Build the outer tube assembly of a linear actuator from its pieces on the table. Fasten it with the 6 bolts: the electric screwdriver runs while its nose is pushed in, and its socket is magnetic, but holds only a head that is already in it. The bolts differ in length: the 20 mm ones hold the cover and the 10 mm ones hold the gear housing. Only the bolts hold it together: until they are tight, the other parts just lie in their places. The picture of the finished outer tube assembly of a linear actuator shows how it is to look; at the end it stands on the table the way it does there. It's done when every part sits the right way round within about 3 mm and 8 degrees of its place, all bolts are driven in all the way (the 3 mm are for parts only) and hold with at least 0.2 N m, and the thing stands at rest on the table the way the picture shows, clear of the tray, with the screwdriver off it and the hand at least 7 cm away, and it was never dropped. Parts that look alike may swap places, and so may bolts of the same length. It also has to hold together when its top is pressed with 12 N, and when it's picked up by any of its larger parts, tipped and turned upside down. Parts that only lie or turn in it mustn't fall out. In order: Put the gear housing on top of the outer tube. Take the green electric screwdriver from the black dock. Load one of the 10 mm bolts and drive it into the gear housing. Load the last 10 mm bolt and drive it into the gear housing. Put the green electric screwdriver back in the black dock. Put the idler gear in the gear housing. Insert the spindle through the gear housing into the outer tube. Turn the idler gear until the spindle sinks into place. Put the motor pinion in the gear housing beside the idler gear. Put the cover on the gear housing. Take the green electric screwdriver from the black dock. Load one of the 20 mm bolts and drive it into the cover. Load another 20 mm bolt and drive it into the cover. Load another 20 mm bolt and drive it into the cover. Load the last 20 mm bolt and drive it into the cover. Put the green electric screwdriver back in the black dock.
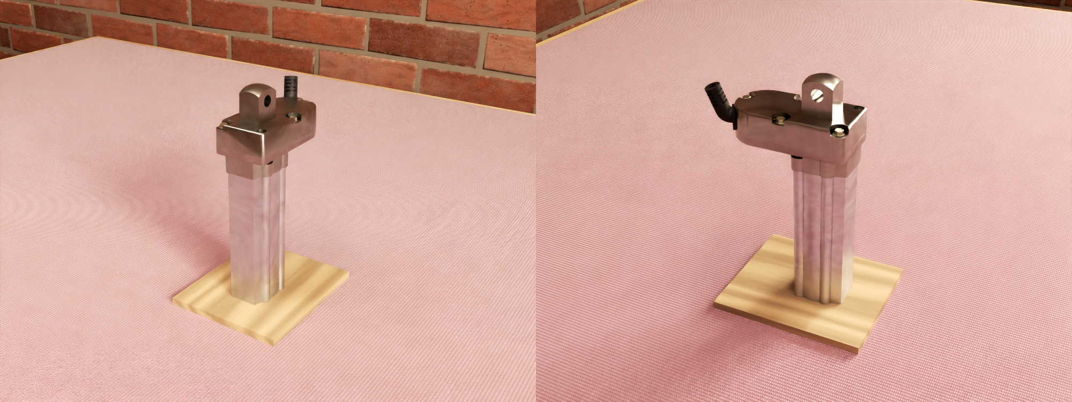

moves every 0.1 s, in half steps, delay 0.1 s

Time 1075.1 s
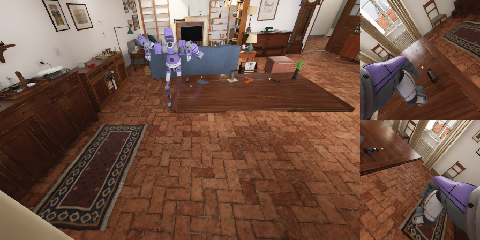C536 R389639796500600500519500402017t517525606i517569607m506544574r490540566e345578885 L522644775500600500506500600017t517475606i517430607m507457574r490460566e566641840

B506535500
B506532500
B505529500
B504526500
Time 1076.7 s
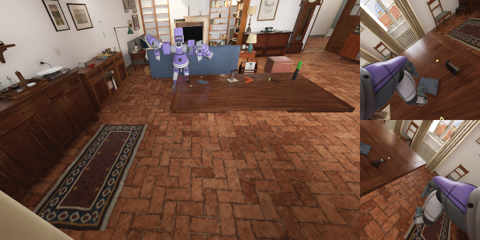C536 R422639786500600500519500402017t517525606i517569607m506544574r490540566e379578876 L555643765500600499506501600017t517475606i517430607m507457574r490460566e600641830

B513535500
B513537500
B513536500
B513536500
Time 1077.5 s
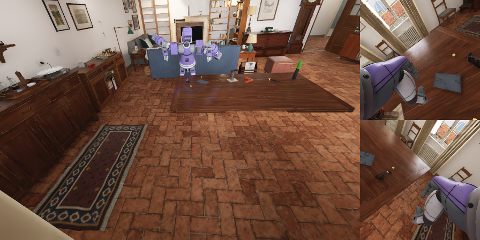C536 R451639774500600500519500402017t517525606i517569607m506544574r490540566e408578863 L584644752500600500506500600017t517475606i517430607m507457574r490460566e628641817

B508521500
B506516500
B504510500
hold
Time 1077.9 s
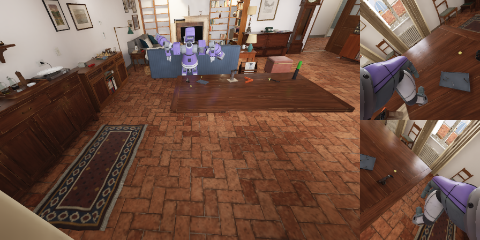C536 R458639770500600500519500402017t517525606i517569607m506544574r490540566e417578859 L592644749500600500506500600017t517475606i517430607m507457574r490460566e638641813

hold
hold
hold
hold
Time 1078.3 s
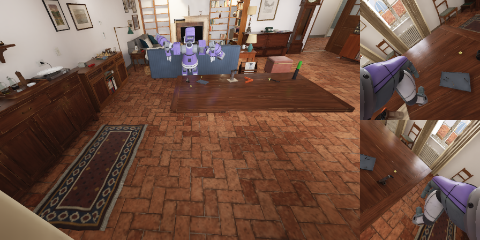C536 R459639770500600500519500402017t517525606i517569607m506544574r490540566e418578858 L592643749500600500506501600017t517475606i517430607m507457574r490460566e638641813

hold
hold
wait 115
L493506495
L480516486500502500500
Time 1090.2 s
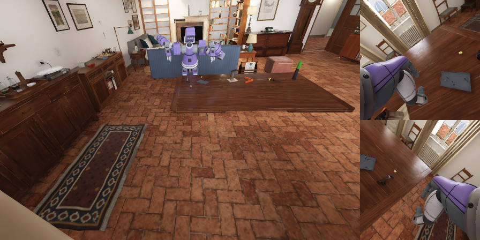C536 R459639770500600500519500402017t517525606i517569607m506544574r490540566e418578858 L593643749500600500506501600017t517475606i517430607m507457574r490460566e638641813

L462528472500506500500
L447538461500508500500
L437546453500508500500
L430552450498508501500
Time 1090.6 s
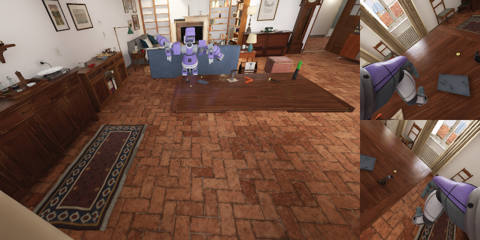C536 R459639770500600500519500402017t517525606i517569607m506544574r490540566e418578858 L585649743500600500510500600017t517475606i517430607m507457574r490460566e633644808

L427554447498510501500
L428554449497510499500
L428554449497508499500
L430554448498508501500
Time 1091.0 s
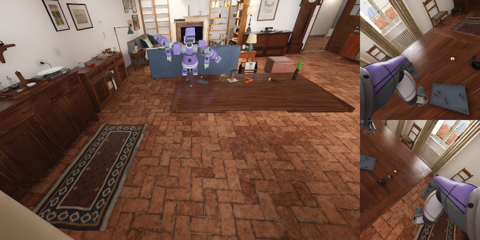C536 R459639770500600500519500402017t517525606i517569607m506544574r490540566e418578858 L570660732500600500517500599017t517475606i517430607m507457574r490460566e622650800

L430552448498510501500
L430552448498510501500
L424554446498510501500
L424554446498508501500
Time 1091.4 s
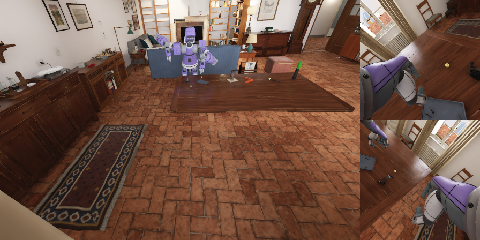C536 R459639770500600500519500402017t517525606i517569607m506544574r490540566e418578858 L555671720500600500523500597017t517475606i517430607m507457574r490460566e609653794

L425554448497508499500
L428556449497508499500
L436560456498508501500
L443566466498508501500
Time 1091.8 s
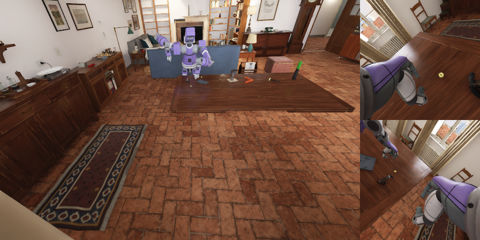C536 R459639770500600500519500402017t517525606i517569607m506544574r490540566e418578858 L540683709500600499530500596017t517475606i517430607m507457574r490460566e593654789

L459562480
L477552494
L489536501
hold
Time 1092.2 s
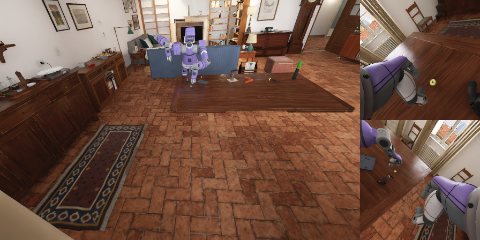C536 R459639770500600500519500402017t517525606i517569607m506544574r490540566e418578858 L530696704500600499533501594017t517475606i517430607m507457574r490460566e582656788

hold
hold
L502502499
hold
L500500500
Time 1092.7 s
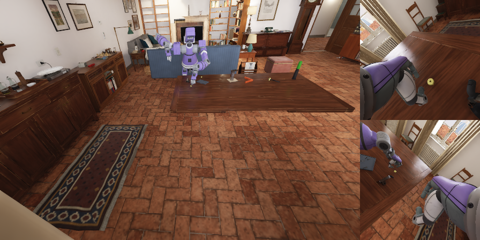C536 R459639770500600500519500402017t517525606i517569607m506544574r490540566e418578858 L530697704500600499533501594017t517475606i517430607m507457574r490460566e582657788

hold
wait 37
L495506503
L486512507
L478522509e492506502
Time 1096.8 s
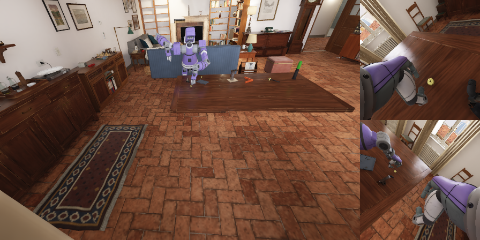C536 R459639770500600500519500402017t517525606i517569607m506544574r490540566e418578858 L530698705500600499533501594017t517475606i517430607m507457574r490460566e582657788

L476528510500502500500
L481528507
L490524503
L498514501
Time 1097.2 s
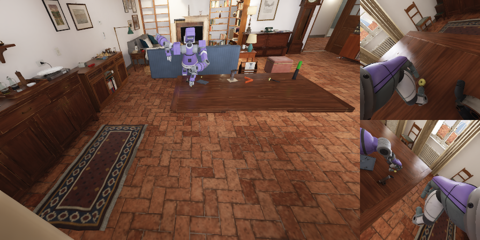C536 R459639770500600500519500402017t517525606i517569607m506544574r490540566e418578858 L525703706500600499534501594017t517475606i517430607m507457574r490460566e580659789

hold
hold
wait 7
L500502500
hold
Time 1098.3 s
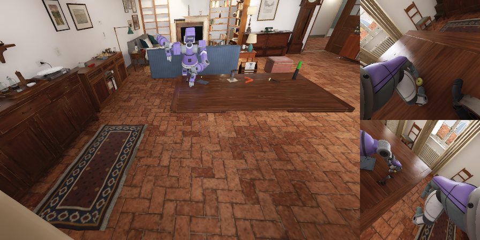C536 R459639770500600500519500402017t517525606i517569607m506544574r490540566e418578858 L525705706500600499534501594017t517475606i517430607m507457574r490460566e579659789

L500502500
L500502500
hold
L500502500
hold
Lt500498500i500503500
L500504500i500502500
Lm500500497r500499498
L500502500t500498500i500501500r500500497
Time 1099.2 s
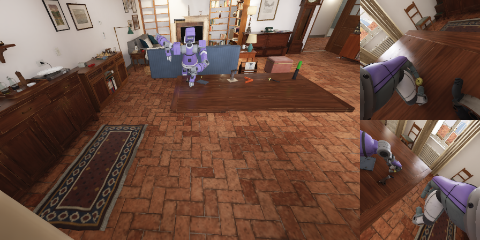C536 R459639770500600500519500402017t517525606i517569607m506544574r490540566e418578858 L525705706500600499534501594015t517474606i517432607m507457574r490460565e579659789

Lm500500497
Lm500500497r500500497
Lt500499500i500501500
Lt500499500r500499498
Lt500499500i500501500m500500499
Lt500499500i500501500
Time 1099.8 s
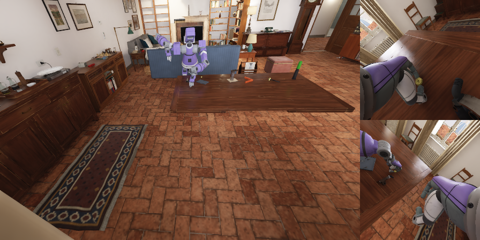C536 R459639770500600500519500402017t517525606i517569607m506544574r490540566e418578858 L525705706500600499534501594012t517472606i517433607m507456569r490459561e579659789

Lt500499500i500502500
Lt500499500
Lt500499500
Lt500499500i500501500e471528519
Lt500499500
